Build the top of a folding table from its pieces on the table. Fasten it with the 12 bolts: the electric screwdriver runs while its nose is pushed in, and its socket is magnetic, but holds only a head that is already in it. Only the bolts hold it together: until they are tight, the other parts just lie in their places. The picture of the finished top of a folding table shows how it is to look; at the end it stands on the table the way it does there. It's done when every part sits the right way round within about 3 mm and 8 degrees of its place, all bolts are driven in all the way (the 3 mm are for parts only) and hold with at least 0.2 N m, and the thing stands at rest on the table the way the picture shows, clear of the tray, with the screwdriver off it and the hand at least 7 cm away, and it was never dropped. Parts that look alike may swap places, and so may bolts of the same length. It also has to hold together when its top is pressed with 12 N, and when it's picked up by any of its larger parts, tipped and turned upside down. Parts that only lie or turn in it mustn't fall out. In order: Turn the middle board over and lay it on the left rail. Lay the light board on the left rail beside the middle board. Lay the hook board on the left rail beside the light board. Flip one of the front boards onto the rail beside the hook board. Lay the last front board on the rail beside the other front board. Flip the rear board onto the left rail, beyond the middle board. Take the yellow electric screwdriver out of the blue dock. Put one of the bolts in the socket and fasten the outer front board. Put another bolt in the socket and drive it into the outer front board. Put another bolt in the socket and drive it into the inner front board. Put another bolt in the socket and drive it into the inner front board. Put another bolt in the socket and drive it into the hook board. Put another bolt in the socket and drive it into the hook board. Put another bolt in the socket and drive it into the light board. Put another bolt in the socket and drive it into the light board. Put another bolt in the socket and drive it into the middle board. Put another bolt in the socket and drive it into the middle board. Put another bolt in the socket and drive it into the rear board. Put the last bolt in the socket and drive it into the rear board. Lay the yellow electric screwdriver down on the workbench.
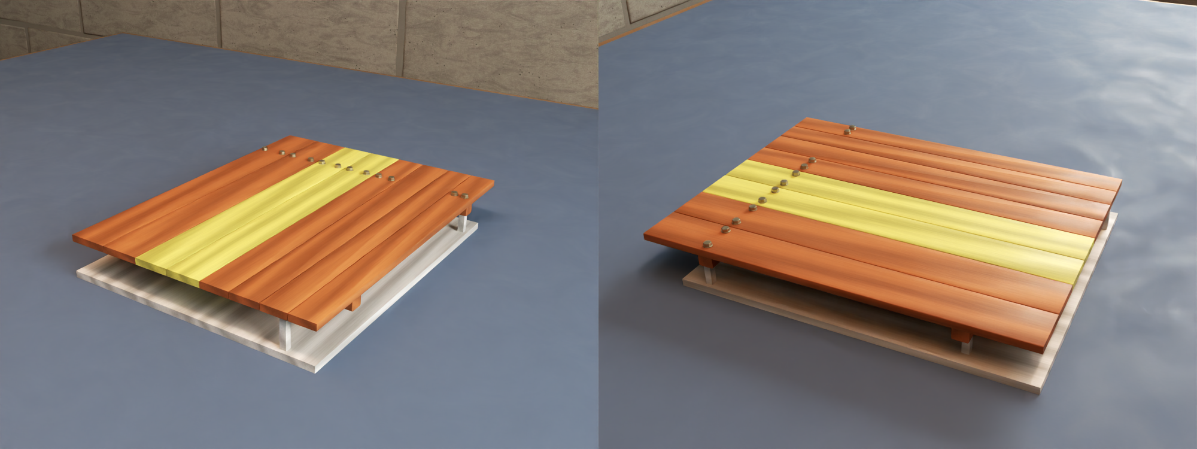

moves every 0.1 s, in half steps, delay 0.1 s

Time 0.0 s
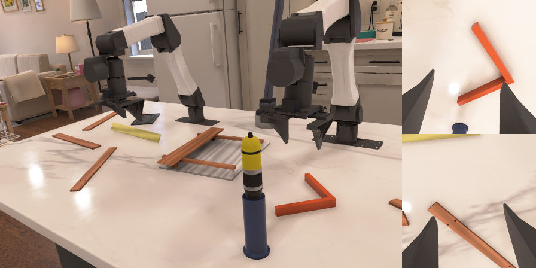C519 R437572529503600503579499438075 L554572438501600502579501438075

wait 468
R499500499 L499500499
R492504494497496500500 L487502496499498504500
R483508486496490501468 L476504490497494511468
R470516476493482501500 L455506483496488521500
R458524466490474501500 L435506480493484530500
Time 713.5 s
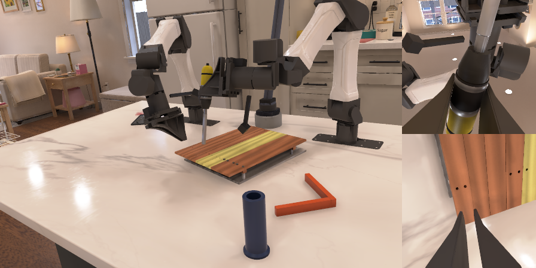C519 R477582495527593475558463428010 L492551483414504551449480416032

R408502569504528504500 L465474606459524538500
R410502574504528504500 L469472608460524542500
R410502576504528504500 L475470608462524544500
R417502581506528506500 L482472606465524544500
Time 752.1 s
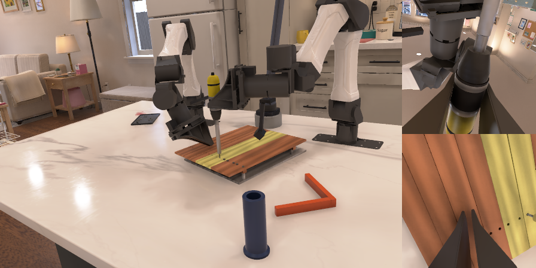C519 R500587493543589482546462420007 L498556467406506534467509406031

L496504499497500503500
L499514501501500499500
L499510501501500499500
hold
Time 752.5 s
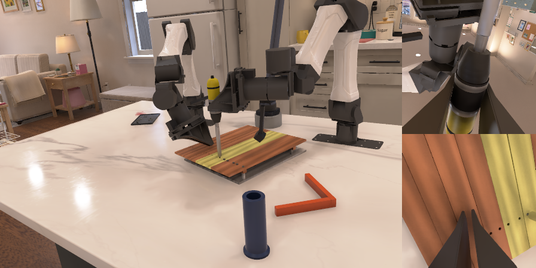C519 R500587493543589482546462420007 L498558467406507534467510406031

hold
hold
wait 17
L501512501503500497500
L503520503504500496500
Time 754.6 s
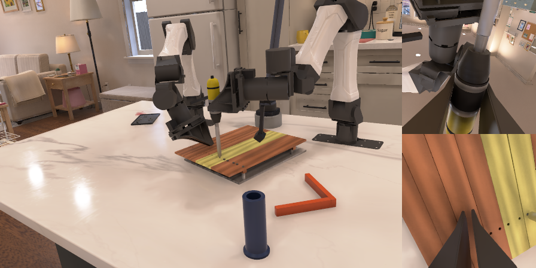C519 R500587493543589482546462420007 L498558467406507534467510406031

L506526503506498492500
L508536503508498489500
L511544506511498486500
L511554511511500483500
L514562508514498480500
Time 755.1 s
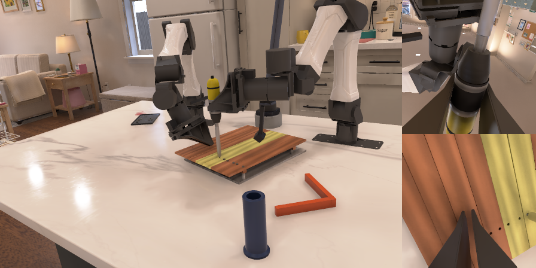C519 R500587493543589482546462420007 L498558467406507533467510406031

L516568507517498477500
L520576508520498475500
L520584514520498472500
L521586516521498470500
L521588513
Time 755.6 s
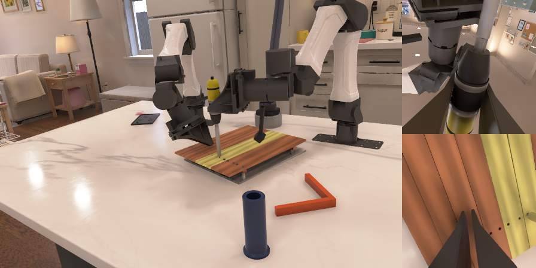C519 R500587493543589482546462420007 L498559467406507533468510406031

hold
L523586511
hold
L521588516
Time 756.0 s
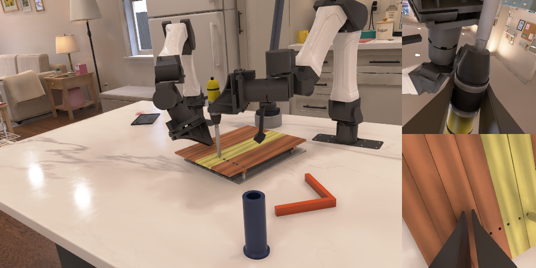C519 R500587493543589482546462420007 L498559467406507533468510406031

hold
hold
L521588513
hold
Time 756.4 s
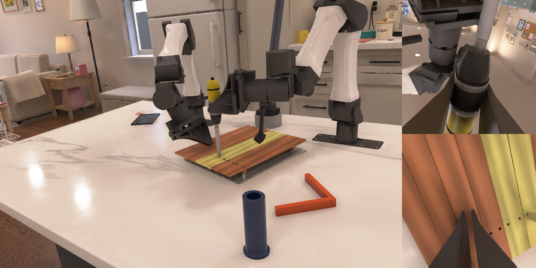C519 R500587493543589482546462420007 L498559467406507533468510406031

L520588514
hold
L521588513
hold
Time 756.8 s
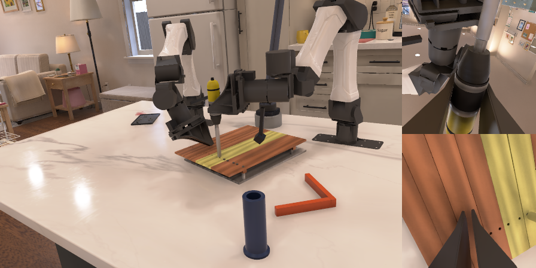C519 R500587493543589482546462420007 L498559467406507533468510406031

hold
L521590513
hold
hold
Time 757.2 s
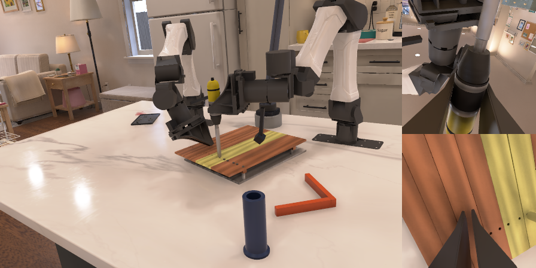C519 R500587493543589482546462420007 L498560467406507533468510406031

hold
L523588514
L523590514
hold
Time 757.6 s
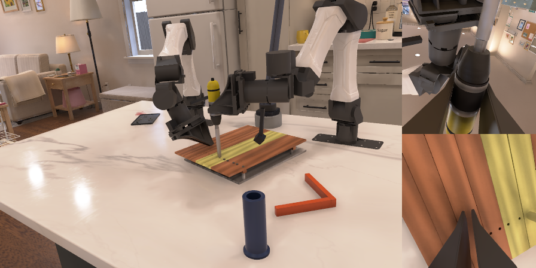C519 R500587493543589482546462420007 L498560467406507533468510406031

hold
hold
hold
hold
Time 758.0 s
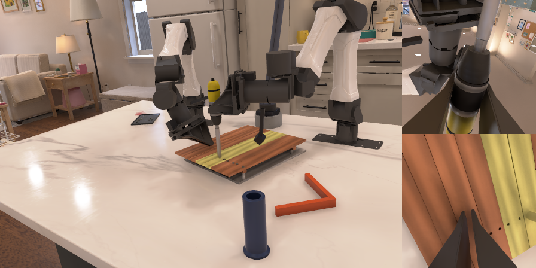C519 R500587493543589482546462420007 L498560467406507533468510406031

hold
L521590513
hold
L520590517
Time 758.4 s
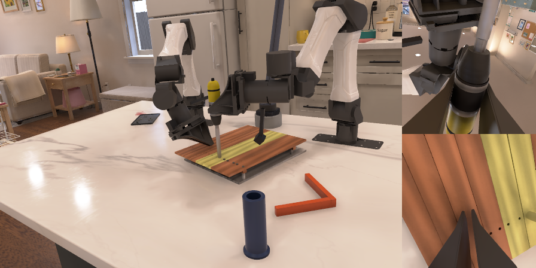C519 R500587493543589482546462420007 L498560467406507533468510406031

L521590516
L523590511523498469500
hold
L518590516
